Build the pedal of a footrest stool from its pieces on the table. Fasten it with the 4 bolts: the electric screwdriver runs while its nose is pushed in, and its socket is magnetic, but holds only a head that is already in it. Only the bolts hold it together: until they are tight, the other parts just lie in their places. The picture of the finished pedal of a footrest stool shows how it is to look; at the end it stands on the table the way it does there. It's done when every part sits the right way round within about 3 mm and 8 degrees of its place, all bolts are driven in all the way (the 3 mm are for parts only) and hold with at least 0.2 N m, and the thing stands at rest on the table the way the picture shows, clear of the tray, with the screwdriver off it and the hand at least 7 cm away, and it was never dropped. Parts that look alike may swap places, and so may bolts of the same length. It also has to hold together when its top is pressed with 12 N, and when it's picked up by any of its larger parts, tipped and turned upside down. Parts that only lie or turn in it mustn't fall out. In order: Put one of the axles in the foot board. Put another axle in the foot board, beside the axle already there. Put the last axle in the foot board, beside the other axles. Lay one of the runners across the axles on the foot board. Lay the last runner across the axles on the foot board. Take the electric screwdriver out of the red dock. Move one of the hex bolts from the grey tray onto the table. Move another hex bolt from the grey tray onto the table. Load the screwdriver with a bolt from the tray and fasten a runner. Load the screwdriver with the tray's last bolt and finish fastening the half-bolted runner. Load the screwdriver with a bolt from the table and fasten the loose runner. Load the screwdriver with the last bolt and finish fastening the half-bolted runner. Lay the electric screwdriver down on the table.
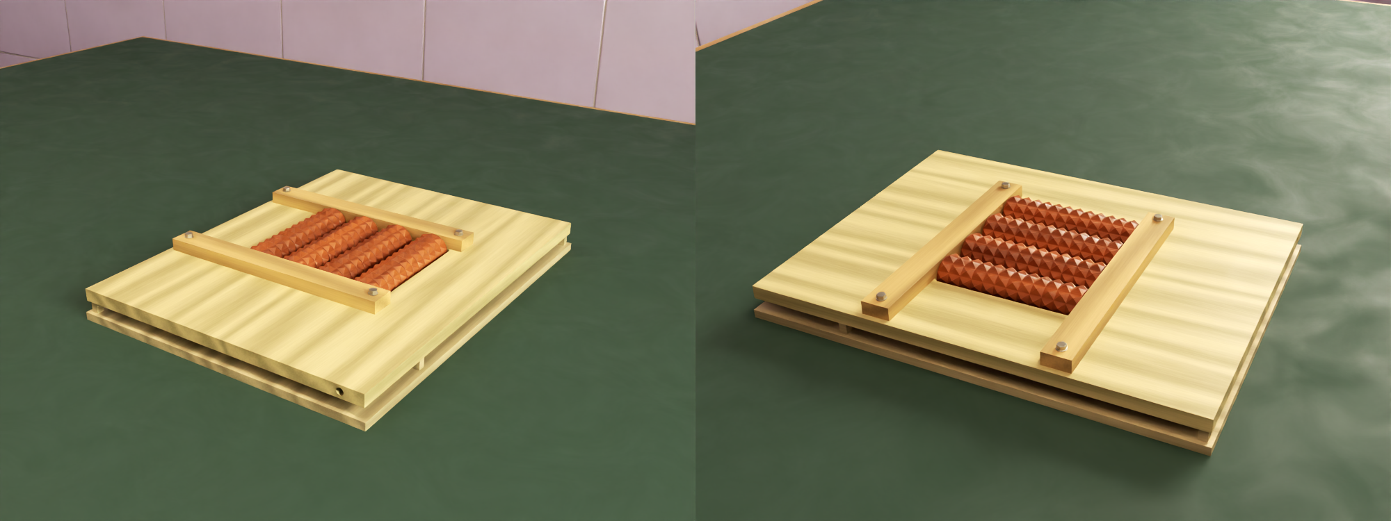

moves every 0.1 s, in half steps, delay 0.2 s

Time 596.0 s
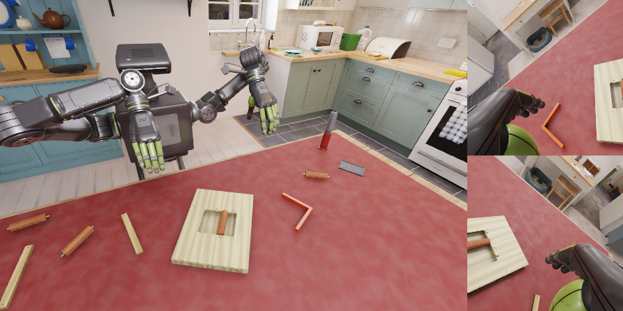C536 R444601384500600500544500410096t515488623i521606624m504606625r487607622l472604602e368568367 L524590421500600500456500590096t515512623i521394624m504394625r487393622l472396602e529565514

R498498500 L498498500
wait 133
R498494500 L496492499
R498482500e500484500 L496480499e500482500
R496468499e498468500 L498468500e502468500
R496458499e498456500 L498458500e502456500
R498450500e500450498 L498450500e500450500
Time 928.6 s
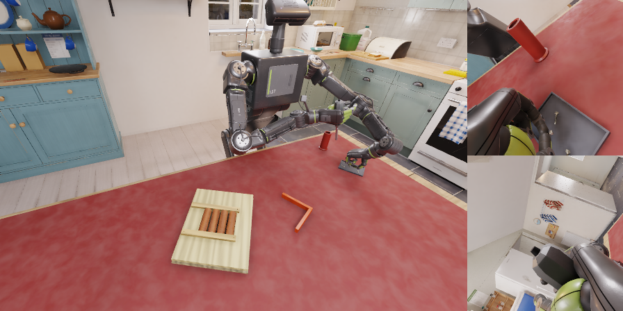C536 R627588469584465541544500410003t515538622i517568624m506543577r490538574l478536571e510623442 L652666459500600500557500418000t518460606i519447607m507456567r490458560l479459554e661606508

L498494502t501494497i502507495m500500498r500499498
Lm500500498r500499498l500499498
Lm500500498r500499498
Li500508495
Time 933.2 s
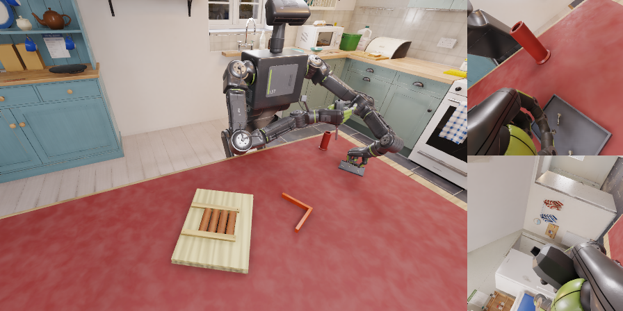C536 R627588469584465541544500410003t515538622i517568624m506543577r490538574l478536571e510623442 L652664459500600500557500418000t521460606i521447608m507456563r490457556l478458551e662604509

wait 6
Lt499492495
hold
hold
hold
hold
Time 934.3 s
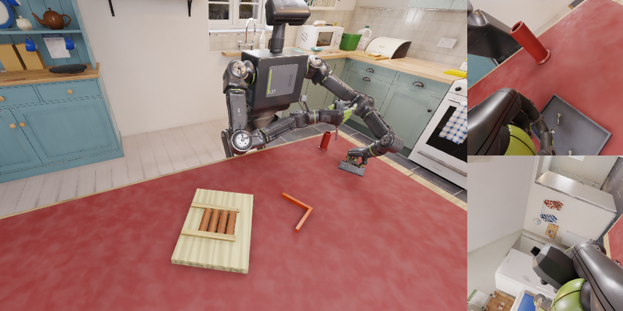C536 R627588469584465541544500410003t515538622i517568624m506543577r490538574l478536571e510623442 L652664459500600500557500418000t520459606i519447607m507456563r490457556l478458551e662604509

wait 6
Li501507496
hold
hold
hold
hold
Lt499492496
hold
hold
hold
hold
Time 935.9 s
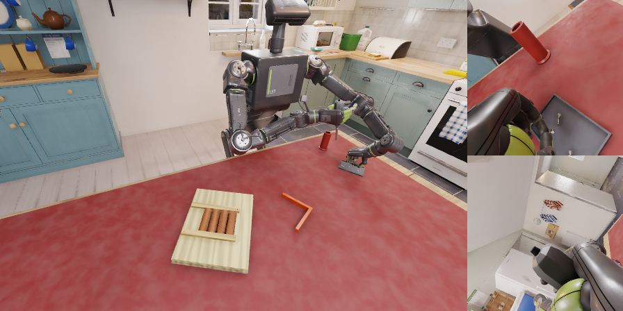C536 R627588469584465541544500410003t515538622i517568624m506543577r490538574l478536571e510623442 L652664459500600500557500418000t519459607i519447608m507456563r490457556l478458551e662604509

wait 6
Lt499493495
hold
hold
hold
hold
hold
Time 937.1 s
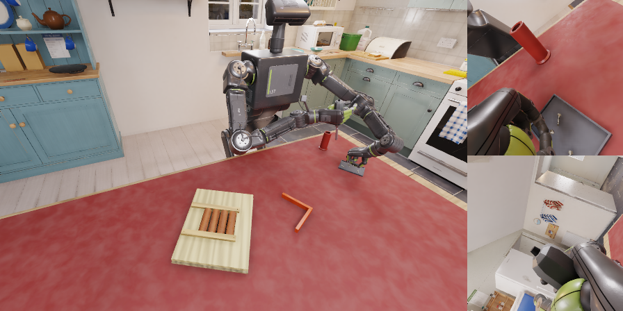C536 R627588469584465541544500410003t515538622i517568624m506543577r490538574l478536571e510623442 L652664459500600500557500418000t519459606i519447608m507456563r490457556l478458551e662604509

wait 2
R493494493496500501500
R485486473491502504500
R475480450487506506500 L494490501e505490497
R467478430480508508500 L488476500500498500500
R461474421476508509500 L474466497498492498500
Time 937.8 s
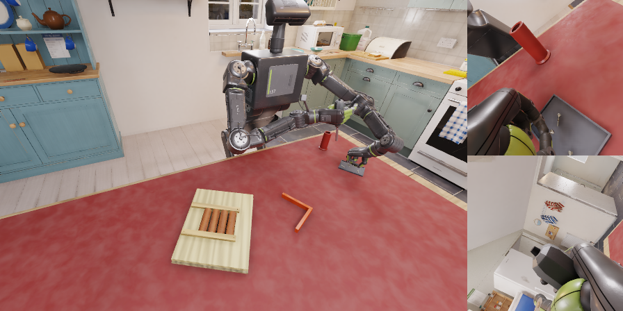C536 R625587465585468542543497410003t515538622i517568624m506543577r490538574l478536571e508621440 L652664459500600500557500418000t519459606i519447608m507456563r490457556l478458551e662604509

R459468418476508509500 L451462492495484497500
R458468416476508509500 L429466490493478495500
R460468415476508507500 L413474485493474495500e495504495
R460468415476508509500 L400480480491470494500
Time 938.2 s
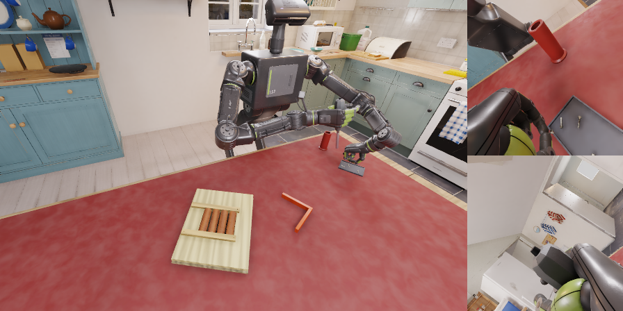C536 R617582447589480541538484409002t515538622i517568624m506543577r490538574l478536571e496609432 L644657457502600497564497423000t519459606i519447608m507456563r490457556l478458551e663602510

R461468417476508509500 L396484481491466492500
R461468417474510509500 L393484483491466492500
R461470419474510509500 L395486485491468494500
R463470419476508509500 L395484485491468494500
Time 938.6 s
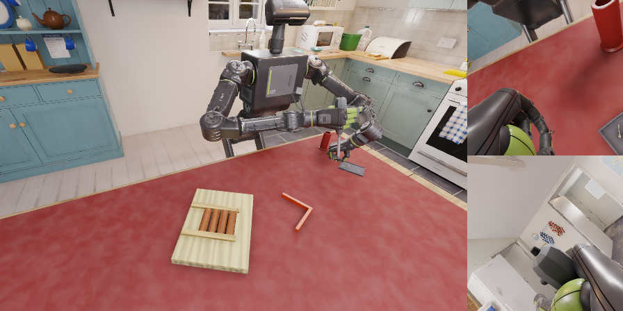C536 R610577430592491538534472411002t515538622i517568624m506543577r490538574l478536571e484597429 L625654454508599493577489438000t519459606i519447608m507456563r490457556l478458551e661604508

R470474427480508508500 L397482486491466492500
R477478442482506507500 L399482484491466492500
R483484462487504506500 L402484482489468494500i502508495
R490490480 L400484482489468494500
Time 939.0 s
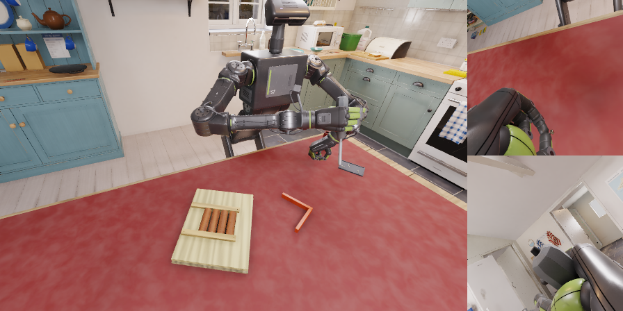C536 R602571411595504532530457415002t515538622i517568624m506543577r490538574l478536571e477592429 L600650449518598490591480463000t519459606i519447608m507456563r490457556l478458551e655608503

R497494493498502502500 L398482482491468494500t499493495
L399482484491468494500t500493496
L405484487491468494500i498507495
L424488491494468499500
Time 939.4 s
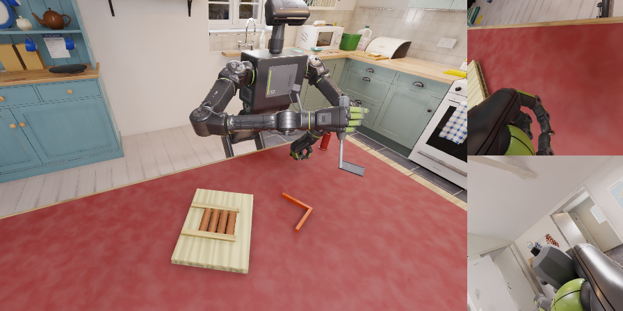C536 R600570406595506530530454417002t515539622i517568624m506543577r490538574l478536571e476593430 L578647444526596489595473487000t517459606i523447608m507456563r490457556l478458551e644609493

L456490497499470506500t502493496
L485494505504472513500t503493496
L514496511507474518500
L532498514510476522500e538518536
